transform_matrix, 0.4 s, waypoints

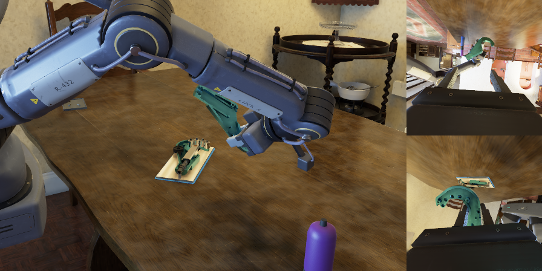R 525 -315 155, 0 88 -48, -90 -21 -39, 28. L 499 -64 296, -1 -94 -34, 100 0 -1, 76. Base. Camera -16 -1023 511, 50 78 -37, 84 -54 1
right matrix: 0.441 -0.898 0.002 0.525 -0.433 -0.211 0.876 -0.315 -0.786 -0.387 -0.482 0.155; gripper: 0.028
left matrix: -0.006 1.000 -0.005 0.499 0.342 -0.003 -0.940 -0.064 -0.940 -0.008 -0.342 0.296; gripper: 0.076
base: 0.000 0.000 0.000

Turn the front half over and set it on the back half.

right matrix: 0.238 -0.971 0.002 0.507 -0.089 -0.019 0.996 -0.232 -0.967 -0.237 -0.091 0.185; gripper: 0.000
left matrix: -0.004 1.000 -0.004 0.497 0.337 -0.002 -0.942 -0.082 -0.942 -0.005 -0.337 0.288
